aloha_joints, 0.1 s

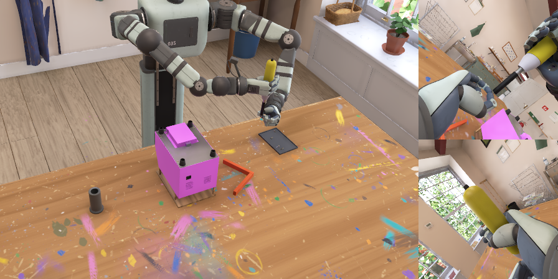R joints 108 0 41 65 -43 -1 36, 571 200 383, -35 94 3, 94 35 0, 0, tips 12 46 97, 18 39 104, 4 34 101, -10 35 100. L joints 87 44 35 88 -67 6 6, 587 153 234, 24 -95 21, -97 -24 0, 0, tips 14 -34 90, 16 -44 91, 6 -37 53, -8 -36 47. Torso joints 723. Base. Camera 1753 -579 1218, -71 32 -63, 37 93 7
[1.524, 0.774, 0.610, 1.543, -1.165, 0.108, 0.100, 0.00, 0.014, -0.034, 0.090, 0.016, -0.044, 0.091, 0.006, -0.037, 0.053, -0.008, -0.036, 0.047, 1.877, -0.006, 0.718, 1.137, -0.749, -0.019, 0.631, 0.00, 0.012, 0.046, 0.097, 0.018, 0.039, 0.104, 0.004, 0.034, 0.101, -0.010, 0.035, 0.100, 0.723, 0.000, 0.000, 0.000]

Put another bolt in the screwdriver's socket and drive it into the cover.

[1.525, 0.775, 0.610, 1.545, -1.165, 0.108, 0.099, 0.00, 0.015, -0.039, 0.087, 0.017, -0.039, 0.088, 0.006, -0.037, 0.053, -0.008, -0.036, 0.047, 1.882, -0.006, 0.716, 1.140, -0.747, -0.019, 0.630, 0.00, 0.017, 0.064, 0.086, 0.016, 0.022, 0.094, 0.005, 0.032, 0.100, -0.009, 0.033, 0.099, 0.723, 0.000, 0.000, 0.000]
